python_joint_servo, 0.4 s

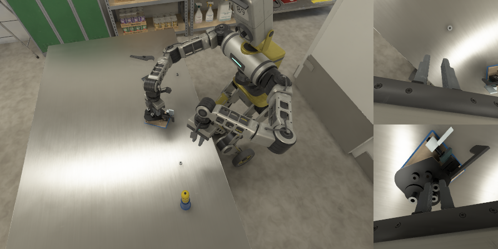R joints 76 14 -70 67 -109 100 34, 539 -78 833, 0 0 -100, -24 97 0, 15. L joints 98 51 -87 106 -92 96 -104, 463 231 931, 16 7 -98, 37 -93 0, 23. Torso joints 309. Base. Camera 715 603 1743, -26 -49 -83, -88 48 0
right.servo_j([1.333, 0.252, -1.224, 1.167, -1.899, 1.737, 0.600])
right.gripper.move(0.015)
left.servo_j([1.717, 0.888, -1.513, 1.843, -1.607, 1.668, -1.810])
left.gripper.move(0.023)
torso.move(0.309)
base.move(0.000, 0.000, 0.000)

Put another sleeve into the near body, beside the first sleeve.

right.servo_j([1.333, 0.252, -1.222, 1.167, -1.900, 1.738, 0.599])
right.gripper.move(0.029)
left.servo_j([1.718, 0.888, -1.513, 1.842, -1.607, 1.669, -1.810])
left.gripper.move(0.030)
